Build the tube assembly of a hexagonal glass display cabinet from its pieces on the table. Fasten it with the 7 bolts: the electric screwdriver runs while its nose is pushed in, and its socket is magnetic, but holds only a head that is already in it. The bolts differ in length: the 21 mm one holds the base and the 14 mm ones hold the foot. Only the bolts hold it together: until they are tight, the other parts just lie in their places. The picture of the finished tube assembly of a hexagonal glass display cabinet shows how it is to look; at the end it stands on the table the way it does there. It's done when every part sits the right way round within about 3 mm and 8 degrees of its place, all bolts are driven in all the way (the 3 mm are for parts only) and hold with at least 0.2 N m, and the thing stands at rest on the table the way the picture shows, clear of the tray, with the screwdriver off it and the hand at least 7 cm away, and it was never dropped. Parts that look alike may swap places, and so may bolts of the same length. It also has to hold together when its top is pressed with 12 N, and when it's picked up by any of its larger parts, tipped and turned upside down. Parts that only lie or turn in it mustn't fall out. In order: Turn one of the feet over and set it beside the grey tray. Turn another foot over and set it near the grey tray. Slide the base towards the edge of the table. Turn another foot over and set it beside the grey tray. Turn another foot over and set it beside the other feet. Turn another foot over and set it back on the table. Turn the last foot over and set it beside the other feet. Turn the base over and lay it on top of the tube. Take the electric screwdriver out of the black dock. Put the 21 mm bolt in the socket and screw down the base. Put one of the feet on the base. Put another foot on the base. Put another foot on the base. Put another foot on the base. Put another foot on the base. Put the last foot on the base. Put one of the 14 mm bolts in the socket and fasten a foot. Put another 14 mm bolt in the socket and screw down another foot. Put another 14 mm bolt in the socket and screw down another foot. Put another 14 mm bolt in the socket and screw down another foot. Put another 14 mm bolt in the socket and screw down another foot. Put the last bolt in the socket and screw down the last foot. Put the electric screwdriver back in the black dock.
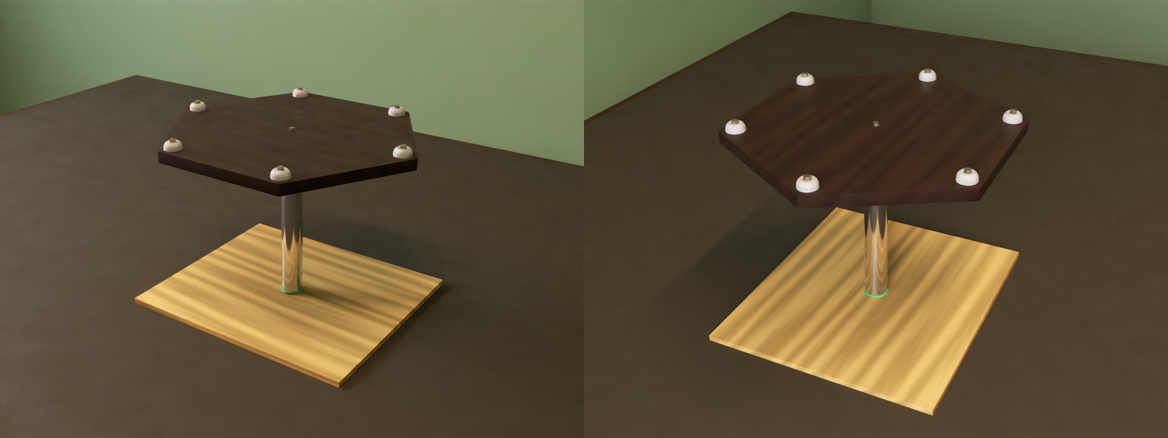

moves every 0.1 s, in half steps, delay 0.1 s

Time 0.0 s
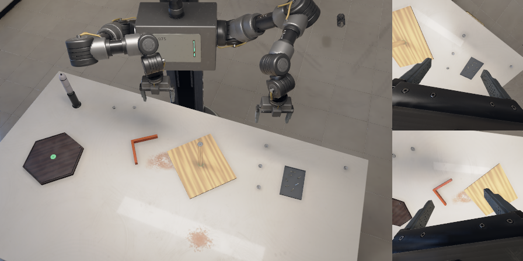C556 R452782481500600500600500496110e391708480 L569780450500600500600500496110e589692508

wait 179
R500494500 L500494500
R500482500e500482500 L500482500e500482500
R500466500e500466500 L500466500e500466500
R498452501e500452497 L498452501e502450499
R498444501e500444497 L500444503e502442499
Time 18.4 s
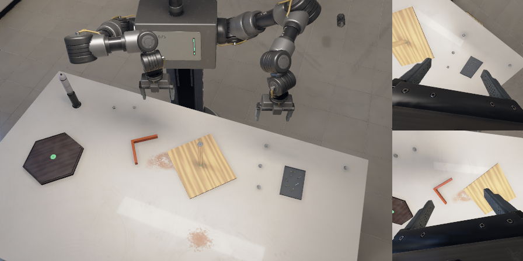C556 R452778481500600500600500496110e391705480 L569777450500600500600500496110e589688508

R500436500e500434497 L500436500e502434499
R500430500e500428497 L500430500e503426497
R500428500e501424494 L500428500e506422495
R498430501e500422490 L500428500e509418492
R501434502e501424486 L498434501e511418488
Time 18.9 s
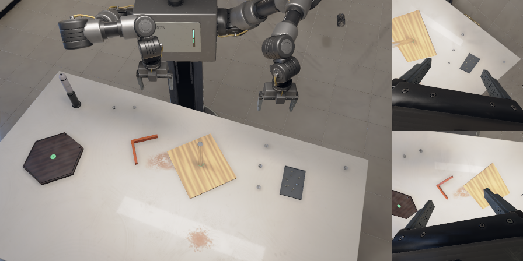C556 R452760481499600500600501496110e391690481 L569759450500600500600500496110e588674510

R500444500e501432482 L500444500e514424486
R500454500e501440479 L500454500e517432483
R500468500e500454477 L500468500e517444483
R500482500e501468479 L500482500e517458483
Re501482482 Le514476486
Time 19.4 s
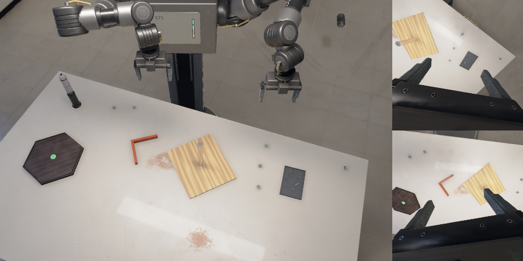C556 R452748481499600500600501496110e391677482 L569747450500600500600500496110e587661510

hold
hold
hold
hold
L498498501
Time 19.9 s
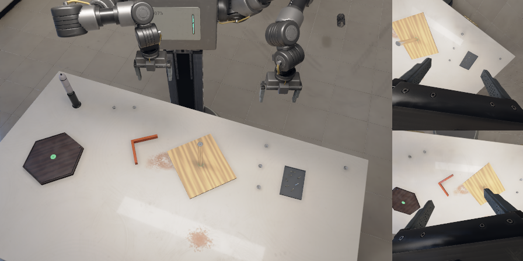C556 R452748481500600500600500496110e391675479 L569747450500600500600500496110e589658508

hold
hold
hold
hold
R496500501 L496498498 B500500493
R487500503500504500500 L483498488500504500500 B500500480
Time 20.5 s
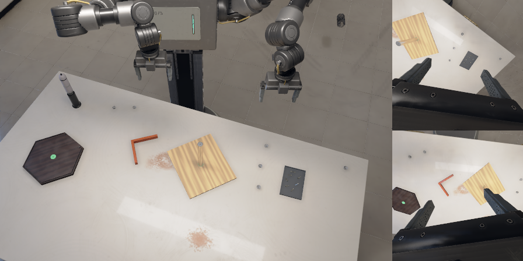C556 R452748481500600500600500496110e391675480 L569747450500600500600500496110e589658508

R471500505500508500500 L460498473500508500500 B500500464
R456500510500512500500 L441498462500512500500 B500500450
R449500513500512500500 L430498461500514500500e468520451 B500500440
R456500515499512498500 L435498470499512498500e480536449 B500500433
R471500515500510500500 L454500481499508498500e486538457 B500500430
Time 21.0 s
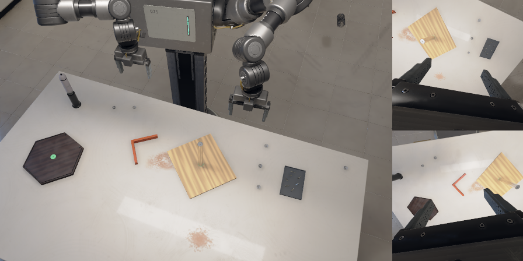C556 R432748488499600500597501475110e372675495 L539747432500600500597500474110e571659486

R487498513500506500500 L472500491500506500500e490526472 B500500431
L492498499 B500500435
R504498499 L507498502500500500500e504496505 B500500442
R511500491500496500500 L524500504500496500500e512482518 B500500453
R520500484500492500500 L542500507500492500500e524476527 B500500466
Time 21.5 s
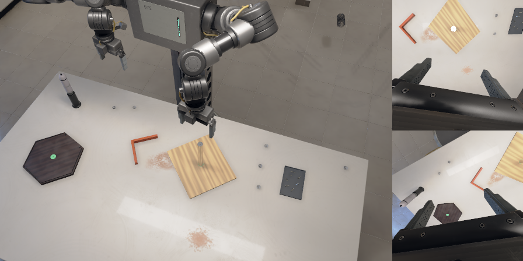C556 R407748505500600500584500446110e351675526 L491746418500600500584499446110e541664458

R532500476500490500500 L560500508500490500500e539478530 B500500480
R539498471501488502500 L574500509500488503500e552484530
R539498471501486502500 L576500508500486503500
R528498477500490500500 L558500508500490500500
R516500487 L531500506500494500500e520494512
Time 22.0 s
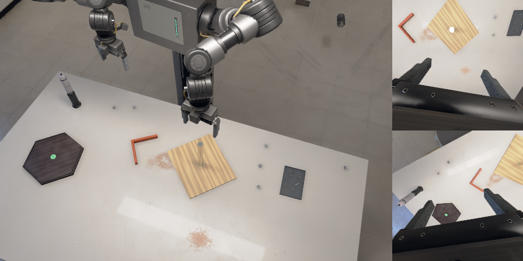C556 R410748502499600501586501450110e355675528 L499747419500600499587500450110e543660460

R502500496499498498500 L508498504e500486513
R496502501
hold
hold
hold
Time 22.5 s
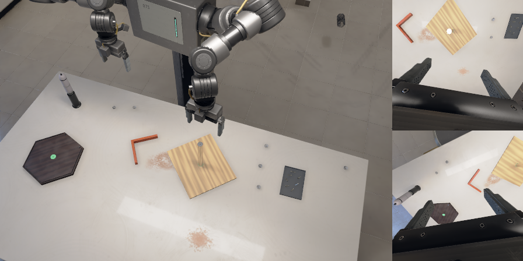C556 R411748501500600500587500451110e356675527 L501746420500600499587500451110e546658463

hold
hold
hold
hold
hold
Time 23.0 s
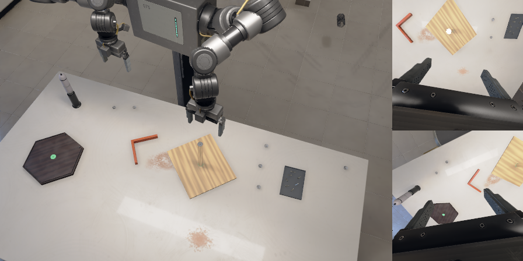C556 R411748501500600500587500451110e356675527 L501746420500600499587500451110e546658463

hold
hold
hold
hold
hold
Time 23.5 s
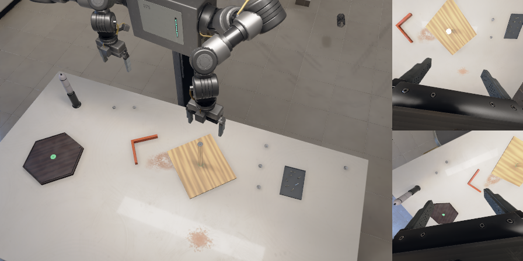C556 R411748501500600500587500451110e356675527 L501746420500600499587500451110e546658463

hold
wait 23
R500500500500500500460
R499506496499504498460
R501514489497510497460e493506501
R501530479495524491460e485510504
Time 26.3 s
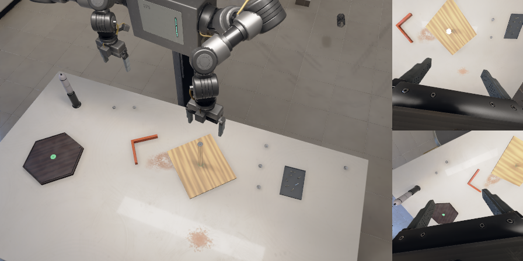C556 R412748500500600500587500450096e356675527 L501746420500600499587500451110e546658463

R502546468492536483460e476514509
R500564464491548479466e465526510
R498576468491552476500
R498588476493556472500
R499596483493560469500e438600506
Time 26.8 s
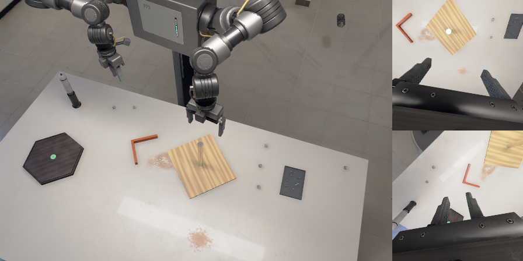C556 R412761493512599492566486426036e350682528 L501746420500600499587500451110e546658463

R498602494495560468500
R499606506496558467500
R501606517499554467500
R499602524502548468500
R497598531503544469500
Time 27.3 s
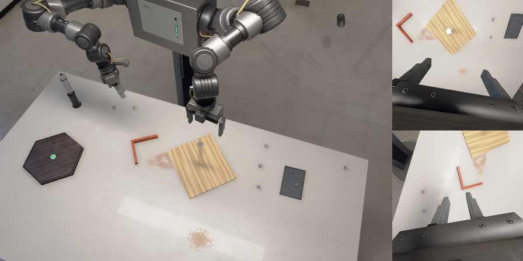C556 R412787492531593478517472405036e336709531 L501746420500600499587500451110e546658463

R498596535503542469500e454618568
R497598544505540471500
R496598549505538471500
R496598555507534471500
R498596558507532471500
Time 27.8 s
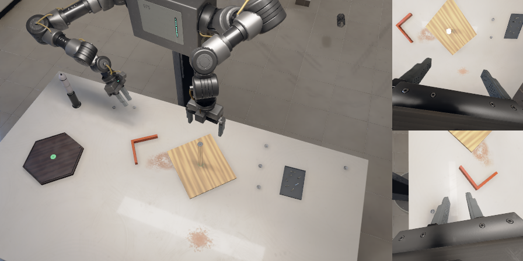C556 R411809500543585469479476405036e325740548 L501746420500600499587500451110e546658463

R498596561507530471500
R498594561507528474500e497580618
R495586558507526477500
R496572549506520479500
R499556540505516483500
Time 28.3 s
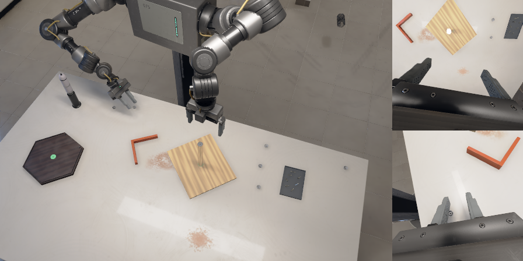C556 R411834516554575461449493414036e323762576 L501746420500600499587500451110e546658463

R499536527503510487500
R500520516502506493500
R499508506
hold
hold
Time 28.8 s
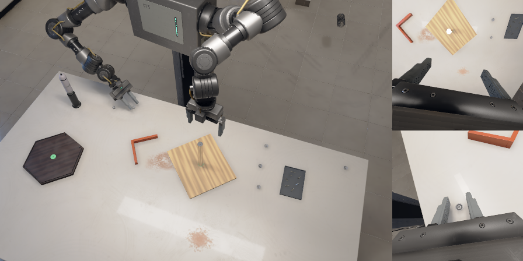C556 R410843522557571459441501419036e325767585 L501746420500600499587500451110e546658463

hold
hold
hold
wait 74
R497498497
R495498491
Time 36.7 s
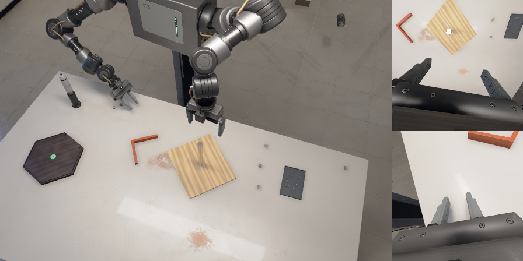C556 R410843522557571459441500419036e325767585 L501746420500600499587500451110e546658463

R491498482
R490498478
R488498479
R492498483
R495498491
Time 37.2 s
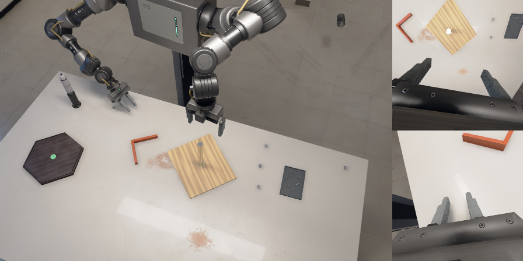C556 R408843518557571459441501419036e324766583 L501746420500600499587500451110e546658463

hold
hold
R500500500
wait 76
R498500501500502500500
R494500502500506500500
R487498506500512500500
R476498512500522500500
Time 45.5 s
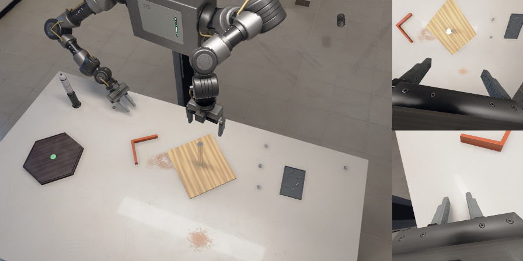C556 R407843517556571458440500420036e324766583 L501746420500600499587500451110e546658463

R467498519501532502500
R456498525501544502500
R449498526498550501500e499500572
R452500523497546500500
R461500519497536500500
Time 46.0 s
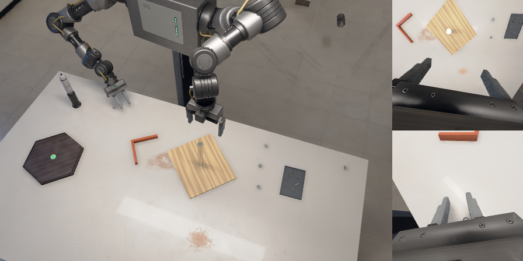C556 R398842522541572444419500441036e323766597 L501746420500600499587500451110e546658463

R472500513499526498500
R482500507500516500500
hold
R498500501
hold
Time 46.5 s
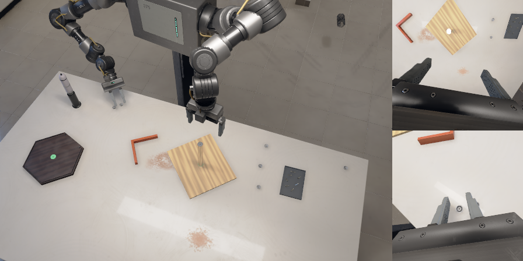C556 R392842525529571436409500459036e324766605 L501746420500600499587500451110e546658463

hold
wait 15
R500500500500500500496
R498502504
R499506508499500498496
R499506511
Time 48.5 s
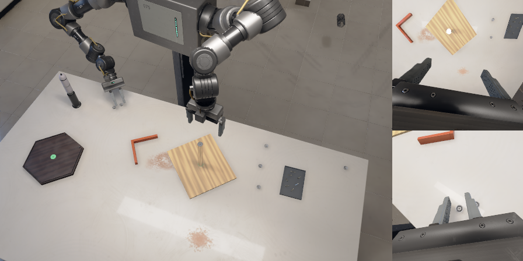C556 R392842525529571436409500459032e324766605 L501746420500600499587500451110e546658463

R498506510
R498506510
R498508510
R499508506
R500510503
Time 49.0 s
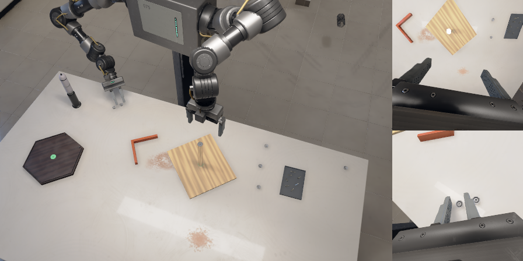C556 R391844528529571436409501459028e325766607 L501746420500600499587500451110e546658463

R500510500
R500512500
R500512500
R500512500
R500510500
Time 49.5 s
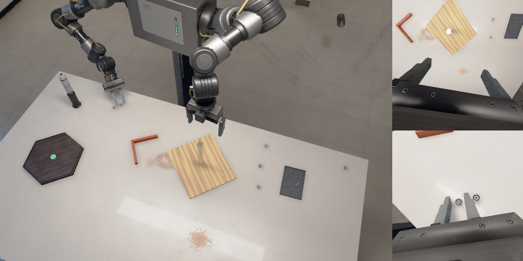C556 R391847528529571436409501459028e326768607 L501746420500600499587500451110e546658463

R500508500
R498506501
R500506500
R500500500
hold
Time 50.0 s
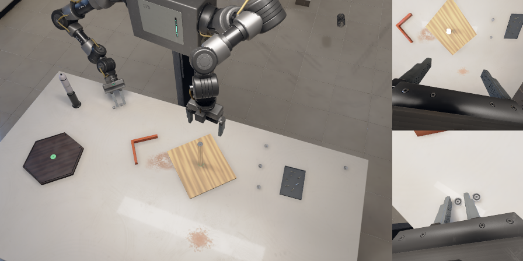C556 R391848528529570435409500459028e326769607 L501746420500600499587500451110e546658463

hold
hold
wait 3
R500498500
R500496500500500500496
hold
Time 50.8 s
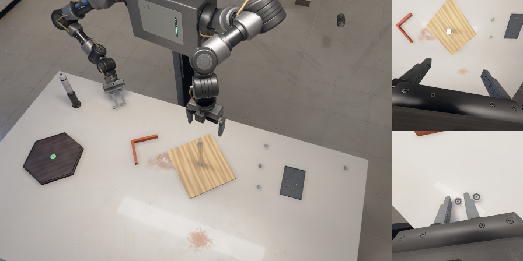C556 R391848528529571436409501459028e326768607 L501746420500600499587500451110e546658463

hold
R500500500500500500496
hold
R500500500500500500496
hold
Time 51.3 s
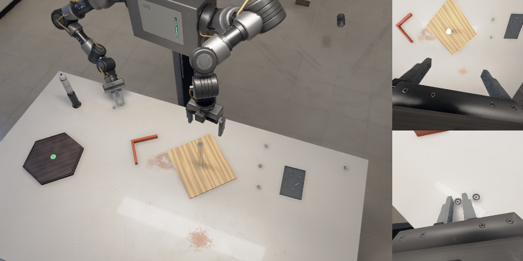C556 R391848528529571436409501459018e326768607 L501746420500600499587500451110e546658463

R501500502500500500496
hold
R500500500500500500496
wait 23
R500498500 L500498500500502500460
R500492500 L498494501500508503460
R500482500 L497488503499516506460e515504503
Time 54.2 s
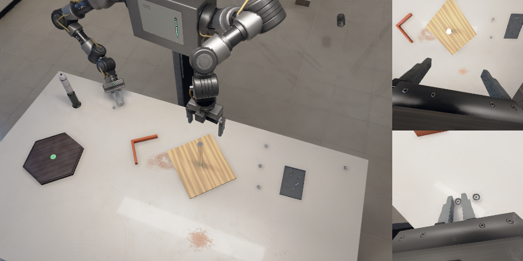C556 R391848528529571436409501459018e326768607 L501746420500600499587500451110e546658463

R502470499500502500500 L497478505499530508460
R505460496499506496500 L495470507497544513460
R511454491497516487500 L490462510495556517460
R516456485497526477500 L489460512494562518469
R522464477496534470500 L489462512491562518500
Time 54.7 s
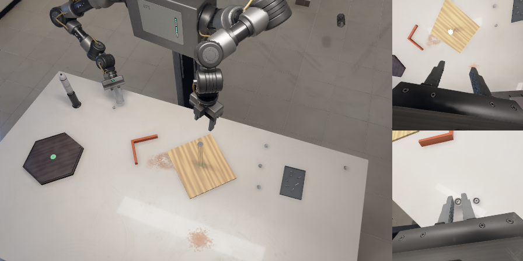C556 R392840527529569434407504464018e325766609 L500741421491600499569506427048e552657466

R526470469495540463500 L490466510488560517500
R531472465493544457500 L490470510487562518500
R533472461491546451500 L490472510485564520500
R533472461490544449500 L490476510484564518500
R532474464490542446500e542556492 L489478512481564518500
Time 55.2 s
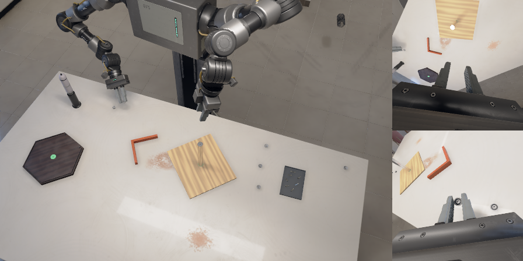C556 R399832519525557422407536495018e330775609 L497732424475597499520504402032e561657472

R532474464490540446500 L488480510477564519500
R531476465491536448500 L489484509477562519500
R532474466489534445500 L492488509474562519500
R533474468488534443500 L493492511471560518500
R534472465486532442500 L492496512469558520500
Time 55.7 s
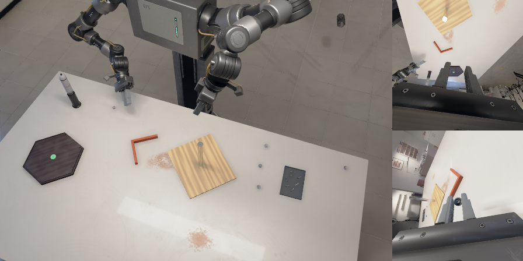C556 R407825510520539410435574518018e341788607 L495728427459591499466484407032e569660475

R534470465485528440500 L492500512468558518500
R532470466485524440500e554542484 L490502510465558518500
R532472469485522440500 L489506509464556519500
R532472469484520439500 L488510510464554519500
R530472468483518437500 L490512510463550517500e536546497
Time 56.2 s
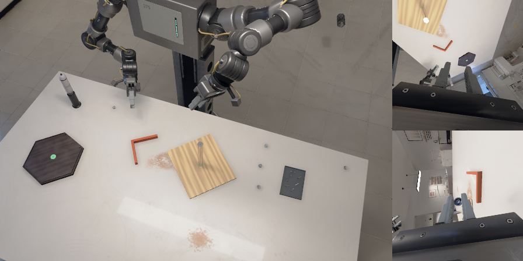C556 R415818502512519403486598517018e356800605 L492728429444583498432453443032e579667477

R530472468483514437500 L492514512460548517500
R529472466481512435500e555530476 L489518512458550518500
R530474471481510438500 L489524512455550518500
R530476471481508441500 L489528512454548519500
R530474471481504448500 L490530510453546518500
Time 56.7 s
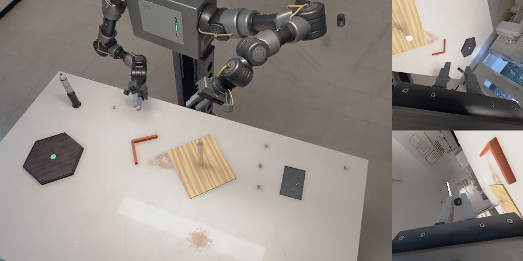C556 R422811494505498400541591500018e370809600 L490732432431573498427431496032e587679476

R530472471485502456500 L493532511450544517500
R527474473489502468500 L493538511448544519500
R521478475493502482500 L490544510448542519500
R516484482497500493500e515504477 L490548510445540518500
R508488488 L490550510444538517500
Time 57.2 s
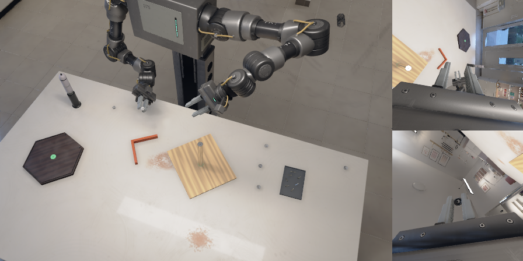C556 R429805486499486401569571489018e383813595 L488741435420560498448432552032e595696475

R503492495 L490552510443536518500
L490554510443534518500
L492558512440532518500
R500500500 L492560509440530518500
L485558507446526516500e496614508
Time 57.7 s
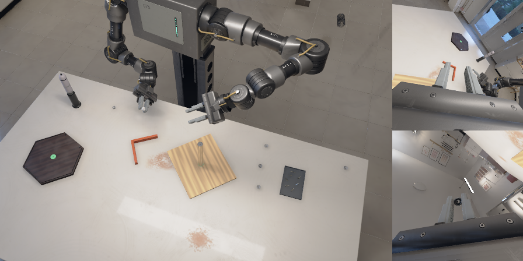C556 R430803485499485401570571489018e383813592 L485755437411546498479463591032e599720476

L480552504456524512500
L468538498469520507500e472578481
L457526491483516501500
L450516486490516498500e440582454
L437512482498518494500e409582435
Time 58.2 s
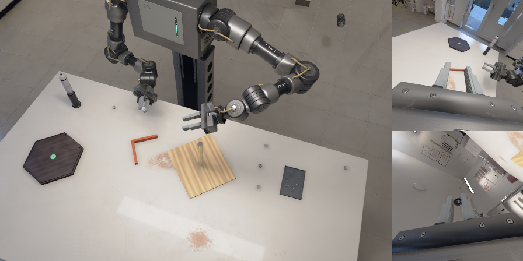C556 R430804485499485401570571489018e383814592 L479766437407537502500495600032e595745474

L421510479504520489500
L404510483510522484500
L396514489512526480500
L397526506511528478500
L402538522511530478500e375474428
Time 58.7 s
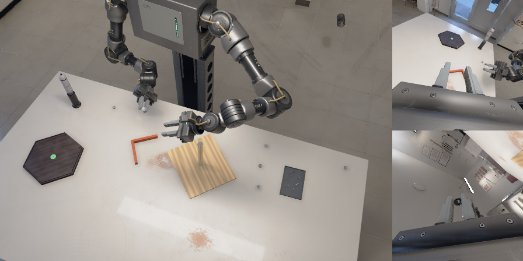C556 R430804485499485401570571489018e383813592 L458770433413545521518489598032e566758454

L416548542512530477500e398460444
L430554557512530477500e409462458
L444564571512530480500e419476470
L456570576511528481500
L469570576511524481500
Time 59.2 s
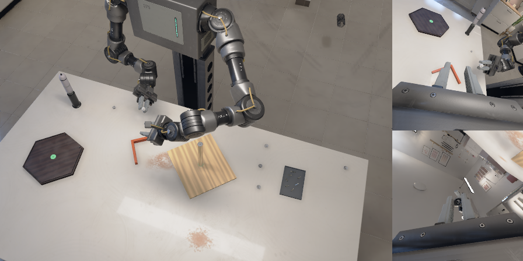C556 R430804485499485401570571489018e383813592 L438782445432556548540474588032e539751440

L479566576509520485500e446514497
L484560569507516489500
L484554567505512491500e470518504
L481546556503508495500
L481536544
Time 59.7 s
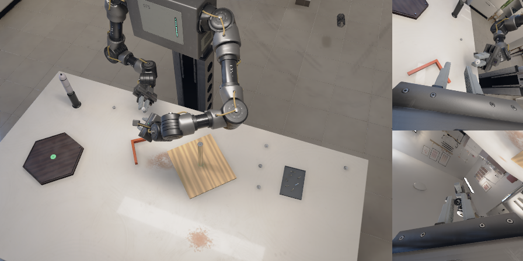C556 R430804485499485401570571489018e383813592 L432798463449559562550463578032e526755440

L483524529
L489516519
L492508509
hold
hold
